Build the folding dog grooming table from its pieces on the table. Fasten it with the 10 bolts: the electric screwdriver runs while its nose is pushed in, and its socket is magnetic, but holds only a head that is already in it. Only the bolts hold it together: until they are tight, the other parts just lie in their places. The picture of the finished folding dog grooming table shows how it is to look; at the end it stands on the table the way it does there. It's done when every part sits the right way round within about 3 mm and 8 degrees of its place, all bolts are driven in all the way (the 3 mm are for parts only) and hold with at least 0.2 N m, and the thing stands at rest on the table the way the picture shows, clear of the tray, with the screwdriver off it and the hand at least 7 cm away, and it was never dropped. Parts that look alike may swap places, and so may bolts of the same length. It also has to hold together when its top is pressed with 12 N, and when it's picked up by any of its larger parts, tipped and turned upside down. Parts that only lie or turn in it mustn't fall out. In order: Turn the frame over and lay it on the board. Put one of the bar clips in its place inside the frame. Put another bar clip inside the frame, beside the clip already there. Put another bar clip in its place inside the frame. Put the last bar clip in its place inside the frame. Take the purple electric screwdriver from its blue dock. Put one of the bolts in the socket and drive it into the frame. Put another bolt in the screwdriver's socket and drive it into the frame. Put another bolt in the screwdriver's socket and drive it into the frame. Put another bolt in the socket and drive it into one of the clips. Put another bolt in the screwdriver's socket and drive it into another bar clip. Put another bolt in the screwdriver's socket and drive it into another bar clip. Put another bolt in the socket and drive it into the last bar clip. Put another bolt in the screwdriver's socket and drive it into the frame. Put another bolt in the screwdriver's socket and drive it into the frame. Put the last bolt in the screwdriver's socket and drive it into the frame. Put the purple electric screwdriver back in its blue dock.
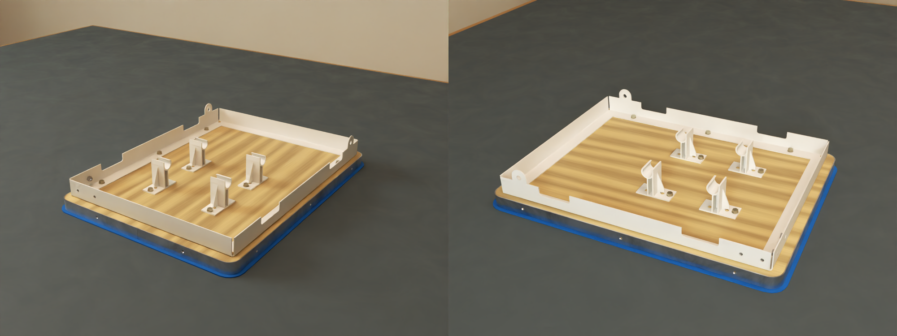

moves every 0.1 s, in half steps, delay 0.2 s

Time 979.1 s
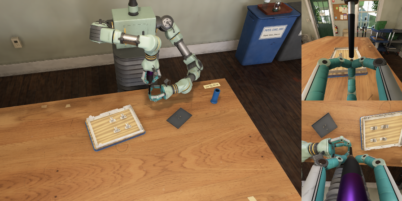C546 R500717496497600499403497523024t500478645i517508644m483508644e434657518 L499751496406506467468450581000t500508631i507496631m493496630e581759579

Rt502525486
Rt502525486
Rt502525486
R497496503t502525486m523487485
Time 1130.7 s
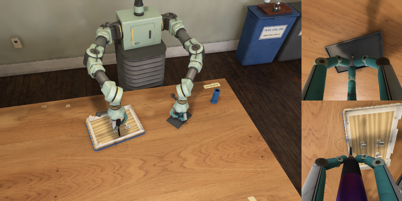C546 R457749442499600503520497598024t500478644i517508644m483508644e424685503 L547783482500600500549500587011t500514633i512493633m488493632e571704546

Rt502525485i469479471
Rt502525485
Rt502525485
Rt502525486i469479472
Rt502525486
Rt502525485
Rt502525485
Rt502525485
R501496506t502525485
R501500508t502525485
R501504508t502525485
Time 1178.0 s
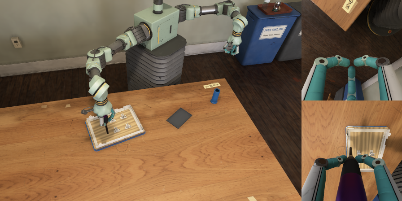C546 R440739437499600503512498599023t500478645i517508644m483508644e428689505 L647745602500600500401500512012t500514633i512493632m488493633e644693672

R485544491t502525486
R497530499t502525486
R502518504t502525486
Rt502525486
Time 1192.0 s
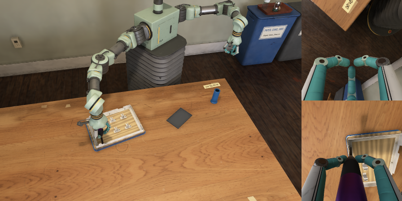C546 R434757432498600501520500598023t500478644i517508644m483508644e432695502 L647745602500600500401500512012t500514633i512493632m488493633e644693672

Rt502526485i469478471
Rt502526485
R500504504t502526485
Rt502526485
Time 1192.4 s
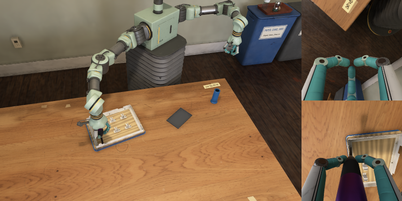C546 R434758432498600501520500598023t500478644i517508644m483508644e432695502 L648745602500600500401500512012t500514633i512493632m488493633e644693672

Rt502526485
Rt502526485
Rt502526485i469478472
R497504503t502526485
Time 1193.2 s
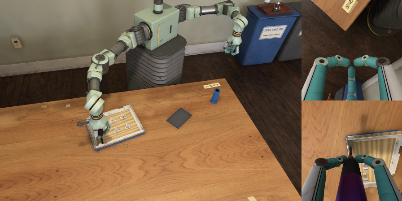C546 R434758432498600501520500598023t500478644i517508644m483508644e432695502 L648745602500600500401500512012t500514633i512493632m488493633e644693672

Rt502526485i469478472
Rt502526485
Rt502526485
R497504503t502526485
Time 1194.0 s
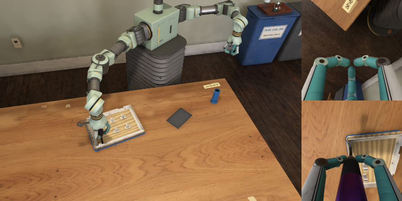C546 R434758432498600501520500598023t500478645i517508644m483508644e432695502 L648745602500600500401500512012t500514633i512493632m488493633e644693672

Rt502526485i469478471
Rt502526485i469479472
Rt502526485
Rt502526485
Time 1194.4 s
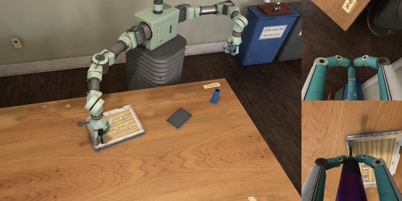C546 R434758432498600501520500598023t500478645i517508644m483508644e432695502 L648745602500600500401500512012t500514633i512493632m488493633e644693672

Rt502526485
Rt502526485e503534497
Rt502526485 Le500500496
Rt502526485i470479473e503530497
Rt500524486i470485477m529484477
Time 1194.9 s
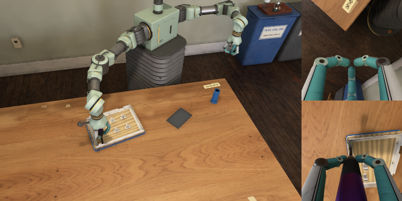C546 R434758432498600501520500598023t500478644i517508644m484508644e432696502 L648745602500600500401500512012t500514633i512493632m488493633e644694672

hold
R497496503i470484477
R497490503m529484478
R498478505
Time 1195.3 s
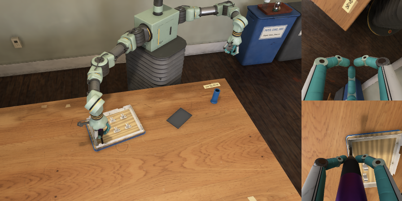C546 R434758432498600501520500598023t500478644i517509645m484508644e431699502 L648745602500600500401500512012t500514633i512493632m488493633e644694672

R498468505
R498452505
R501440506
R501448506
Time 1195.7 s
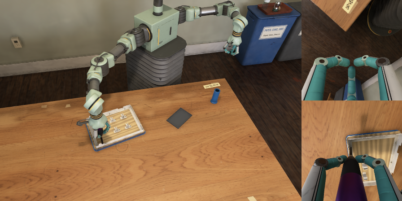C546 R434755432498600501520499598023t500478644i517509645m484508644e431698503 L647745602500600500401500512012t500514633i512493632m488493633e644694672

R501460506
R500478504i471483477
hold
hold
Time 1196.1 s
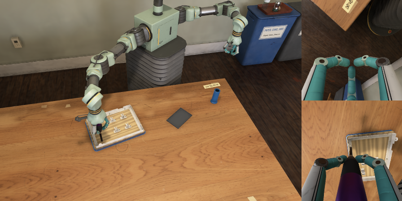C546 R434748433498600501520499598023t500478644i517509645m484508644e431696502 L648745602500600500401500512012t500514633i512493632m488493633e644694672

hold
hold
hold
Ri471482477
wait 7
Rt500524487
hold
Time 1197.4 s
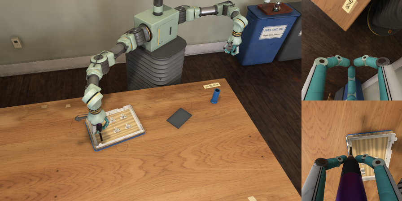C546 R434747433498600501520499598023t500478645i517508645m484508644e432695502 L647745602500600500401500512012t500514633i512493632m488493633e644694672

hold
hold
hold
hold
hold
hold
hold
hold
hold
hold
hold
Ri471481476
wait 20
R500490504
R500482504
R502468504
R504446505500498500500
R516430512500494500500t500524486
R547426527500484500500
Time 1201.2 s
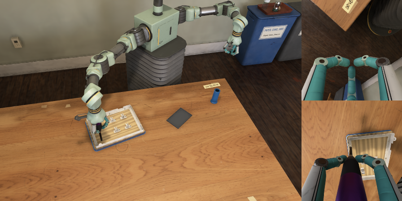C546 R434746433498600501520499598023t500478645i517508645m484508644e432695502 L647745602500600500401500512012t500514633i512493632m488493633e644694672

R578438544500474500500
R605454554500464500500
R615470559500460500500
R619480561502458499500
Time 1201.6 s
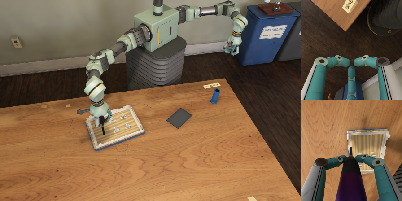C546 R440735436498600501512499599023t500478645i517508645m484508644e430692504 L647745602500600500401500512012t500514633i512493632m488493633e644694672

R619486561502458499500i471481476
R617488562501458497500
R615488563501458497500
R617488562501458497500
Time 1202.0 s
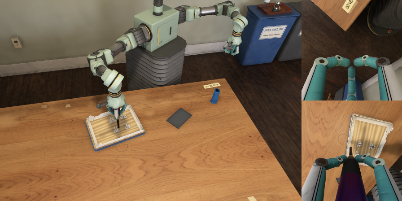C546 R460731446497600501488499599023t500478645i517508645m484508644e428692505 L647745602500600500401500512012t500514633i512493632m488493633e644694672

R621488561502458499500
R623490562502458499500
R621488562502458499500
R618488564501460497500m528484479e557476475
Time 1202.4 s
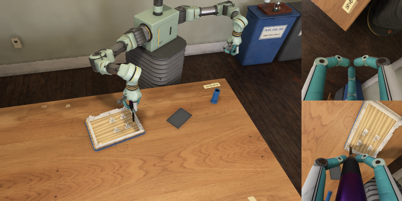C546 R480730456498600500464499593023t500478645i517508645m484508644e432691503 L647745602500600500401500512012t500514633i512493632m488493633e644694672

R615486563501460497500
R613486564499460498500
R616488565499458498500
R618490564499458498500
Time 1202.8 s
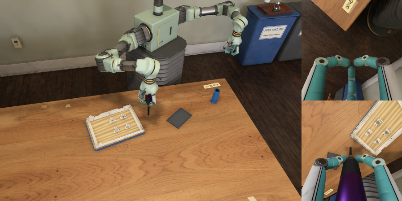C546 R501729467498600500442499581023t500478645i517508645m484508644e441687499 L648745602500600500401500512012t500514633i512493632m488493633e644694672

R619490561502458499500
R618490560502460499500
R618488560499460498500
R618488560499458498500
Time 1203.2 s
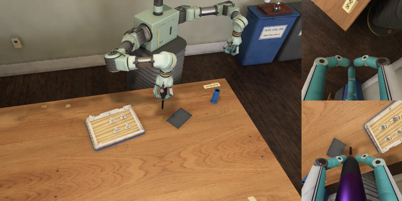C546 R521728478498600499423499564023t500478645i517508645m484508644e455684494 L648745602500600500401500512012t500514633i512493632m488493633e644694672

R617486562499458498500i471480476
R615486563500458500500
R613488564500460500500
R613488564499458498500
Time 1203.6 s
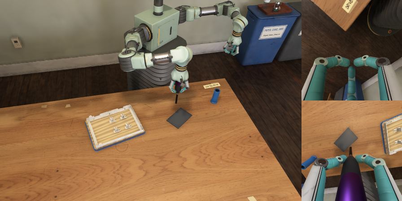C546 R542727488498600499410499543023t500478645i517508645m484508644e473680492 L648745602500600500401500512012t500514633i512493632m488493633e644694672

R614488561499460498500
R613488559499458498500
R616486556500460500500
R617484558500458500500
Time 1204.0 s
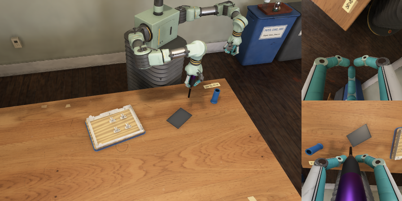C546 R562725499498600498402499519023t500478645i517508645m484508644e493677494 L648745602500600500401500512012t500514633i512493632m488493633e644694672

R620482559500458500500
R617482558499458498500
R612484556499460498500
R610486557499460498500
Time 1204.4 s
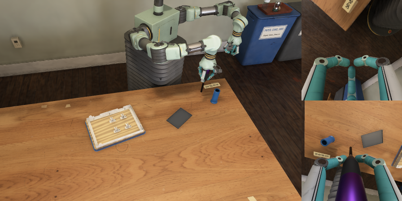C546 R583723509498600498400498494023t500478645i517508645m484508644e514674502 L648745602500600500401500512012t500514633i512493632m488493633e644694672

R602492553499462498500
R585500545499468498500
R560510533499478498500
R532514519499488498500
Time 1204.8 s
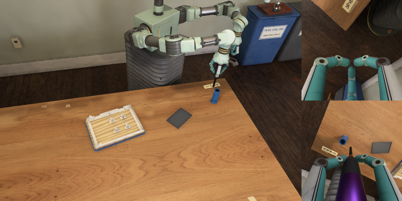C546 R603722519499600498405498470023t500478645i517508645m484508644e533671515 L648745602500600500401500512012t500514633i512493632m488493633e644694672

R510514507
hold
hold
R496496502i471480475
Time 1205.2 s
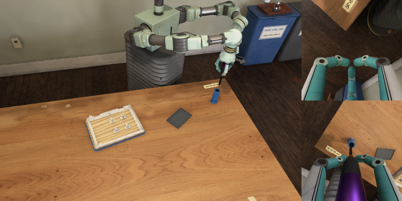C546 R611724524499600498408498461023t500478645i517508645m484508644e541673522 L648746602500600500401500512012t500514633i512493632m488493633e644694672

hold
hold
hold
hold
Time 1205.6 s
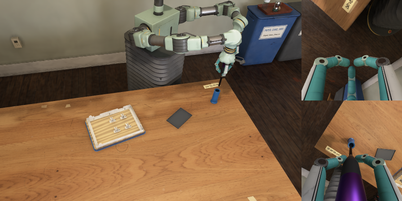C546 R611725523499600497408498461023t500478645i517508645m484508644e541674522 L648745602500600500401500512012t500514633i512493632m488493633e644694672

hold
hold
Rm527484480
hold
hold
hold
hold
hold
hold
Rm527485480
hold
hold
hold
hold
hold
hold
hold
hold
hold
hold
hold
Rm526485480
hold
Rt500525486
hold
hold
hold
hold
Rm526485481
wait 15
R496498500
R496502500
R496510500
R495524498m525485481
R493538499i471480474
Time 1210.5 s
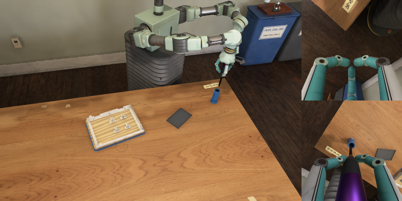C546 R611725523499600497408498461023t500478645i517508645m484508644e541674521 L648745602500600500401500512012t500514633i512493632m488493633e644694672

R492558497
R493574499e503560481
R493588499
R494592501
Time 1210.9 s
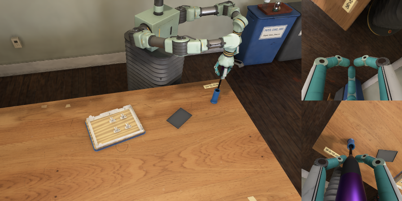C546 R611732523499600497408498461023t500478645i517508645m484508644e541678519 L648745602500600500401500512012t500514633i512493632m488493633e644694672

R493592499
R495584498
R495566498t501525485
R496546500
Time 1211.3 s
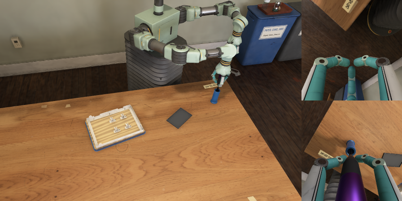C546 R611748523499600498408498461023t500478645i517508645m484508644e540689516 L648746602500600500401500512012t500514633i512493632m488493633e644694672

R496528502
R496516502m525485482
R496508502
hold
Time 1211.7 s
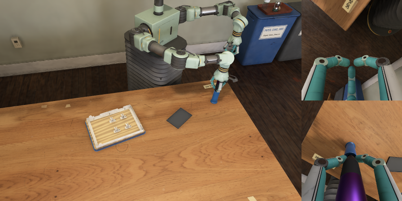C546 R610759522499600497408498461023t500478645i517508645m484508644e540696515 L648745602500600500401500512012t500514633i512493632m488493633e644694672

Rt501524486
R496502502
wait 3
Rt501524486
Rt501524486
Rt501524486
Rt501524486
Rt501524486
Rt501524486
Rt501524486
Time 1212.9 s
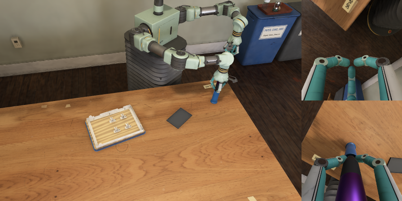C546 R611760523500600497408499461023t500478644i517508645m484508644e540697515 L648745602500600500401500512012t500514633i512493632m488493633e644694672

Rt501524486
Rt501523487i471481475m524486483
R495504502t500512495i485489491m512493494
Rt500499500i500500501m500500501
Rt500498500i501501500m499501500
Rt500498500i502501500m497501500
Rt500498499i502501499m497502500
Rm497502500
R496504502
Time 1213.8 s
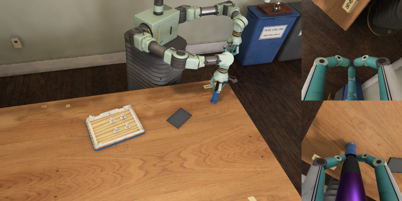C546 R611760523500600497408499461028t500475645i520509646m483509644e540697515 L648745602500600500401500512012t500514633i512493632m488493633e644694672

hold
Rt500490502i510507501m489507502
Ri511508501m488508502
Ri509507501m489507501
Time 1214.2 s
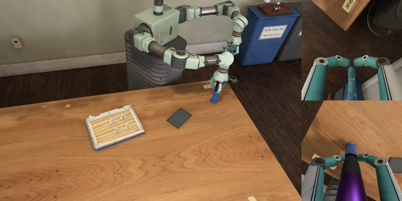C546 R611760523500600497408499461033t500473644i522510645m480511644e541697515 L648745602500600500401500512012t500514633i512493632m488493633e644694672

hold
Rt500498500i502502500m497502500
hold
R496504502t500496500i503503500m497502500
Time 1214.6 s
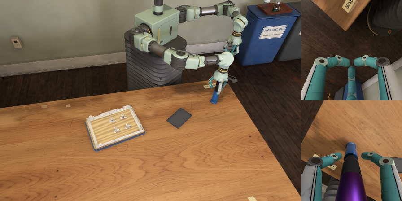C546 R611760523500600497408499461059t500463646i532518646m467519646e541697515 L648745602500600500401500512012t500514633i512493632m488493633e644694672

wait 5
R496502502
R496498502
R496486502
R496470502
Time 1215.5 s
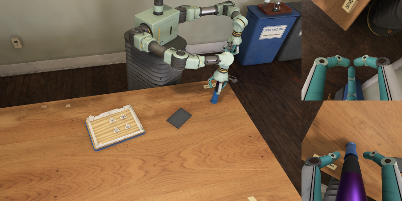C546 R611760523500600497408499461065t500459646i535521646m465520646e541697515 L648745602500600500401500512012t500514633i512493632m488493633e644694672

R496444502
R494420501
R496402500
R496396500
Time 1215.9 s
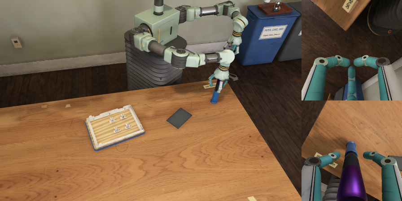C546 R611754523499600497408498461065t500459646i535521646m465520646e541694515 L648746602500600500401500512012t500514633i512493632m488493633e644694672

R498398501
R500406500
R498424501
R498446501
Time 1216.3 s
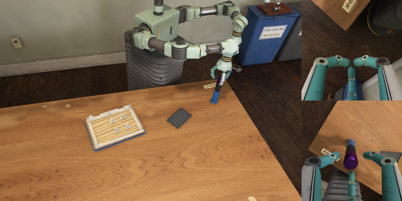C546 R611737523500600497408499461065t500459646i535521646m465520646e540683517 L648745602500600500401500512012t500514633i512493632m488493633e644694672

R496468502
R496484502
hold
hold
